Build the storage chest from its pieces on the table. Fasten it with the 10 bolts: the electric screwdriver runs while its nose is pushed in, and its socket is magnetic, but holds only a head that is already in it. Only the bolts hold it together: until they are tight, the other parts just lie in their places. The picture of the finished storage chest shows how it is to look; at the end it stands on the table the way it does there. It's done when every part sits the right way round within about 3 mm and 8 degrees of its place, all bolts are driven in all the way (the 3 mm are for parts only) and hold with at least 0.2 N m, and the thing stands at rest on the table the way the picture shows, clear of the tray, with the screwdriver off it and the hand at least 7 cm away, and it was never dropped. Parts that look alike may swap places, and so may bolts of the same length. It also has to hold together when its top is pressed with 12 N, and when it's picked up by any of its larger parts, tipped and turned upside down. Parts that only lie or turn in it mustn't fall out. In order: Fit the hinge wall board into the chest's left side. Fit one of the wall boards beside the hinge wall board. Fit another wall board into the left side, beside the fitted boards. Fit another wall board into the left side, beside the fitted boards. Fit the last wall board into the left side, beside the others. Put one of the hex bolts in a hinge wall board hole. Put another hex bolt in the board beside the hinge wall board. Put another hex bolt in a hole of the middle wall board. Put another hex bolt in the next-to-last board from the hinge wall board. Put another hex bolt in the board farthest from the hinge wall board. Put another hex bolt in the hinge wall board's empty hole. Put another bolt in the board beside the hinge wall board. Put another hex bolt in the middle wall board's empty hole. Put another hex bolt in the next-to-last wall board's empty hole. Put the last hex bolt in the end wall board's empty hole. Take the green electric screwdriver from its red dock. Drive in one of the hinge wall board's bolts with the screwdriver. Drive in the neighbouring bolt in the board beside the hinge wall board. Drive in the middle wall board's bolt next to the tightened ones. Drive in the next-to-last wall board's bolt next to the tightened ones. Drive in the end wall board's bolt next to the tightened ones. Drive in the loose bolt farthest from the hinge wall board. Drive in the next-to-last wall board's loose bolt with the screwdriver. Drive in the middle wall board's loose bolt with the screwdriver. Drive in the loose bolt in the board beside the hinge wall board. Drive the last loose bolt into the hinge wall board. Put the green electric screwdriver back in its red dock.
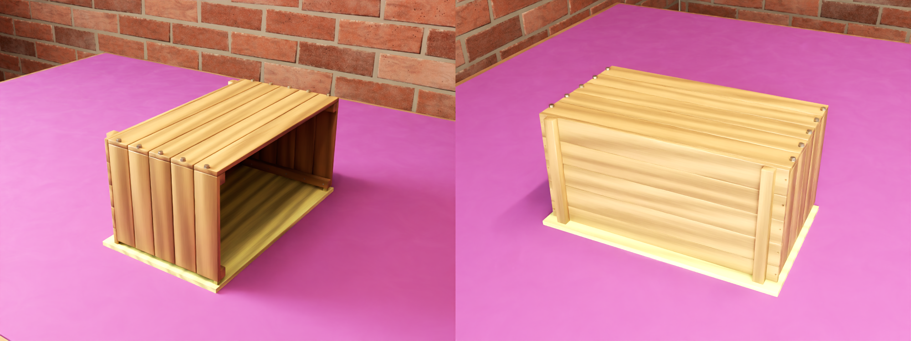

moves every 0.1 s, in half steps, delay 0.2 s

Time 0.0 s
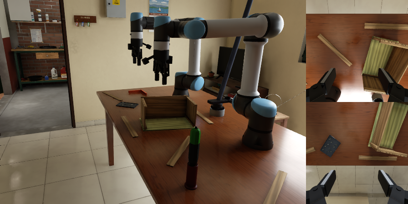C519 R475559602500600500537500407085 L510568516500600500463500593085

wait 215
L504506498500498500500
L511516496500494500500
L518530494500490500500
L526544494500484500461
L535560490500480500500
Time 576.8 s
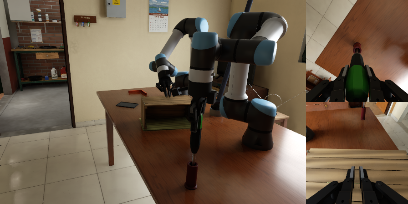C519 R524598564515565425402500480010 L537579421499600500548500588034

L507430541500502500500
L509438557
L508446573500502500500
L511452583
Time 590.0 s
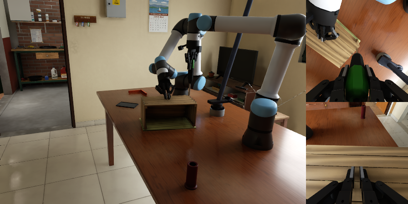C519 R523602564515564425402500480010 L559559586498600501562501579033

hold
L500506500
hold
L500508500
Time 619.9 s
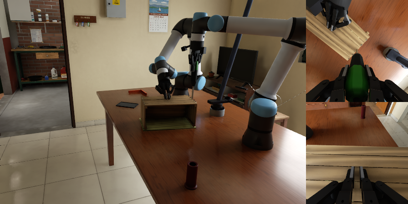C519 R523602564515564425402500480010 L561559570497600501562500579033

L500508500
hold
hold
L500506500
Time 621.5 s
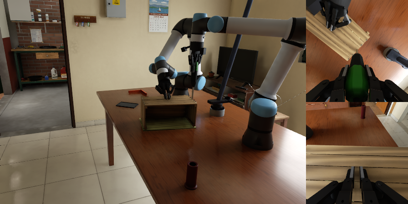C519 R523601564515564425402500480010 L561560570498600501562500579033

hold
hold
hold
hold
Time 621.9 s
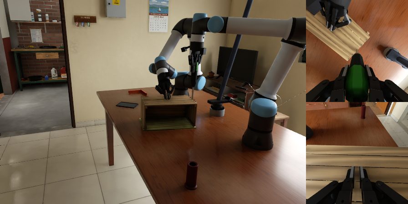C519 R523601564515564425402500480010 L561560570498600501562500579033

hold
L500508500
hold
hold
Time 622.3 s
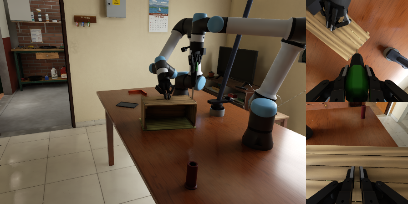C519 R523601564515564425402500480010 L561561570498600501562500579033

hold
hold
hold
hold
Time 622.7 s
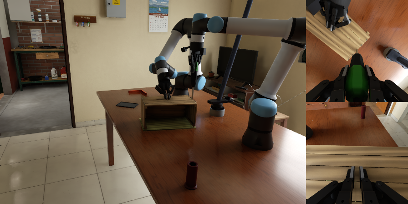C519 R523601564515564425402500480010 L561561570498600501562500579033

hold
hold
L500508500
hold
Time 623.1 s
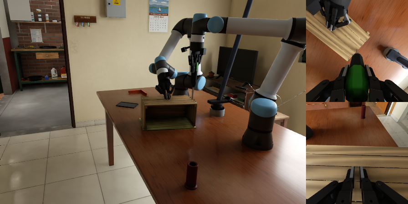C519 R523601564515564425402500480010 L561561570498600501562500579033

L500506500
hold
R500508500
hold
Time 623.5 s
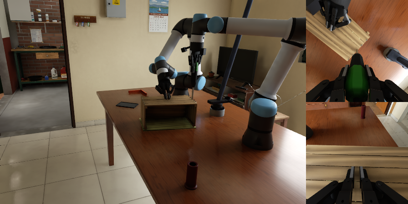C519 R523601564515564425402500480010 L561561570497600501562500579033

L500508500
R500506500
hold
hold
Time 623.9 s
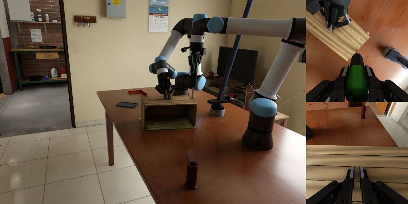C519 R523601564515564425402500480010 L561561570497600501562500579033

hold
hold
hold
hold
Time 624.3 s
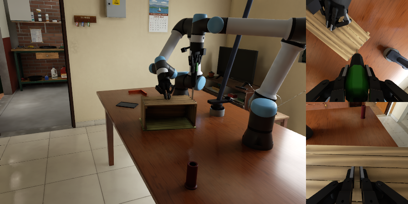C519 R523601565515564425402500480010 L561561570497600501562500579033

hold
hold
hold
R500508500
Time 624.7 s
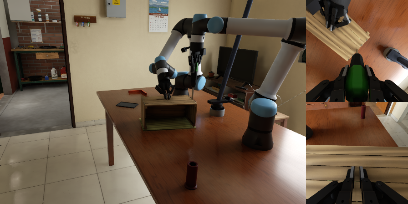C519 R523601565515564425402500480010 L561561570497600501562500579033

hold
R500506500
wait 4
R500508500
hold
R500506500
hold
hold
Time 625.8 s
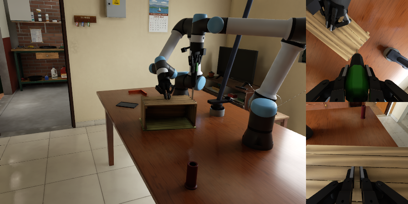C519 R523601565515564425402500480010 L561561570497600501562501579033

hold
hold
R500508500
hold
R500506500
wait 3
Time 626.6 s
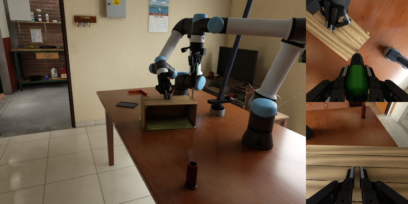C519 R523601565515564425402500480010 L561561570497600501562501579033

hold
R500508500 L500504500
L500500500
R500506500 L500494500
L500486500
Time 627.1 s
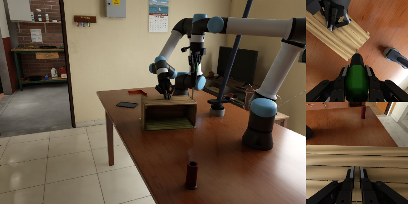C519 R523601565515564425402500480010 L561561570497600501562501579033

L501480498
L502474491
L502480483
L505488473
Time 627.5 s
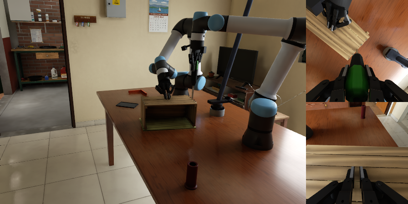C519 R523601565515564425402500480010 L562557569497600502562501579033

L506494468
R500508500 L505496473
L502498483
L501498493
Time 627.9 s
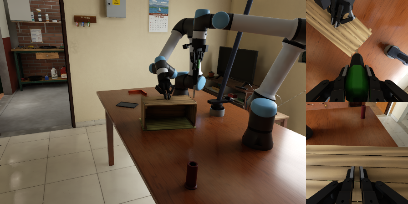C519 R523601565515564425402500480010 L563556563497600502562500579033

R500506500
hold
hold
hold
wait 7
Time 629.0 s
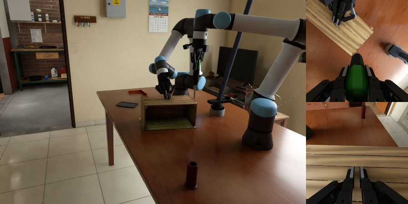C519 R523601565515564425402500480010 L563556563497600502562500579033

hold
hold
hold
hold
hold
hold
hold
R500508500
hold
R500506500
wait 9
L501500498
L500504497
L500508497
L498508499
R500508500 L500508500
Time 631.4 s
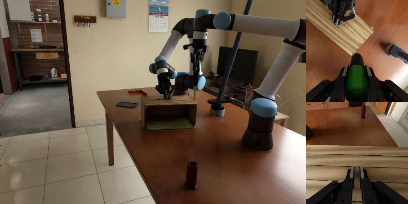C519 R523601565515564425402500480010 L563557562497600502562500578033

L500508500
L500510500
R500506500
hold
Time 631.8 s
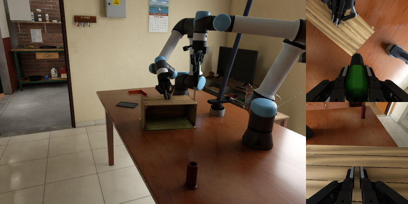C519 R523601565515564425402500480010 L563559562497600501562501579033

hold
L500506500
L500508500
hold
hold
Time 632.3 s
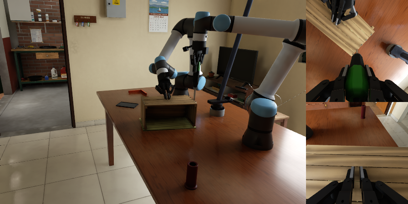C519 R523601565515564425402500480010 L563559562498600501562501579033

R500508500
hold
L500508500
R500506500
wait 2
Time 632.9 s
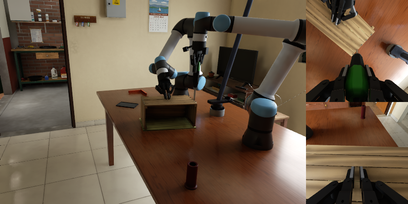C519 R523601565515564425402500480010 L563559562498600501562501579033

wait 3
R500508500
hold
L500508500
R500506500
hold
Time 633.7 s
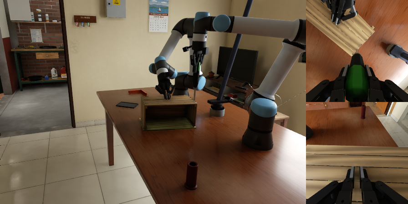C519 R523601565515564425402500480010 L563559562498600501562501579033

hold
hold
hold
hold
R500508500 L500506500
hold
L500508500
R500506500
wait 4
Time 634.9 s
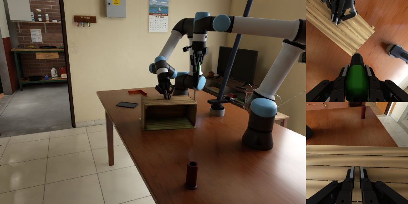C519 R523601565515564425402500480010 L563559562498600501562501579033

L500506500
R500508500
L500508500
hold
R500506500
hold
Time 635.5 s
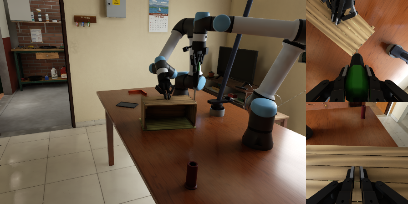C519 R523601565515564425402500480010 L563559562498600501562501579033

hold
hold
hold
hold
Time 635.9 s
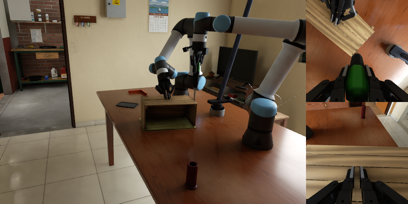C519 R523601565515564425402500480010 L563560562498600502562500578033

R500508500 L500506500
L500508500
hold
R500506500
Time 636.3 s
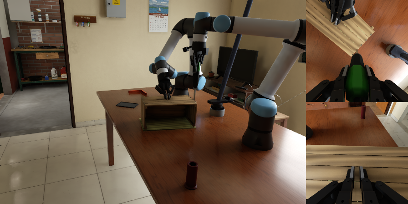C519 R523601565515564425402500480010 L563560562498600502562500579033

hold
hold
hold
hold
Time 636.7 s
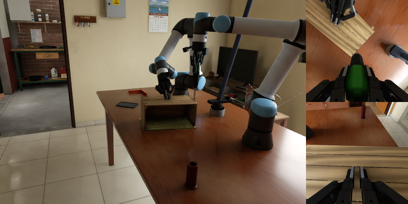C519 R523601565515564425402500480010 L563560562498600502562500579033

hold
R500508500
hold
R500506500 L500506500
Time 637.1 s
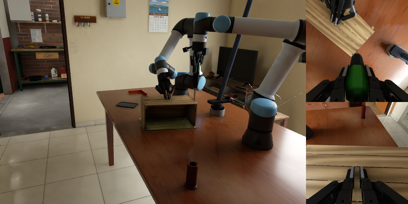C519 R523601565515564425402500480010 L563560562498600502562500579033

L499508502
L500508503
hold
hold
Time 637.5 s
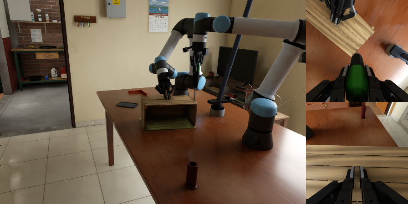C519 R523601565515564425402500480010 L563560563498600501562501579033

hold
R500508500 L498506499
L500508497
L501508496
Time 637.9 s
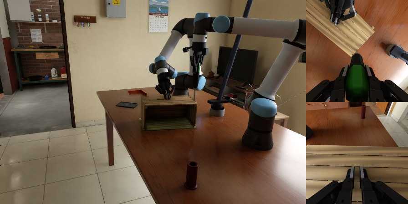C519 R523601565515564425402500480010 L563560562498600501562500579033

R500506500 L501506496
hold
L500508500
hold
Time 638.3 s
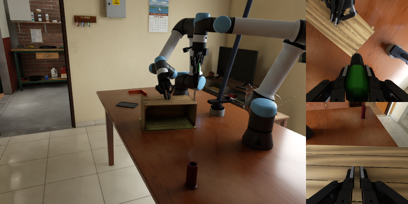C519 R523601565515564425402500480010 L563560562497600502562500578033

hold
L500508500
hold
R500508500
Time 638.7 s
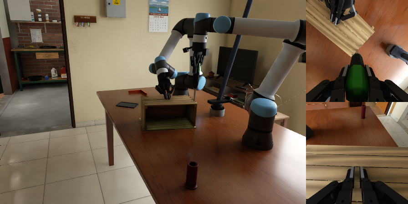C519 R523601565515564425402500480010 L563561562497600502562500579033

hold
hold
R500506500 L500508500
hold
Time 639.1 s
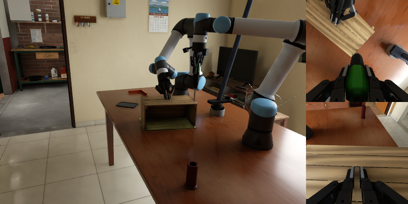C519 R523601565515564425402500480010 L563561562497600502562500579033

hold
L498508499
hold
hold
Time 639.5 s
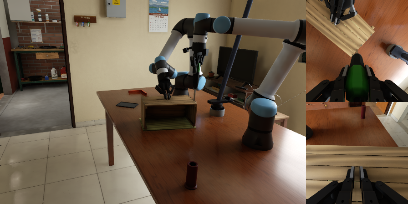C519 R523601565515564425402500480010 L563561562498600502562500579033

R500508500 L501508498
hold
hold
hold
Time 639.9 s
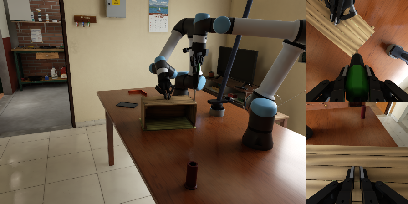C519 R523601565515564425402500480010 L563561562497600502562500579033

R500506500 L500508500
hold
hold
hold
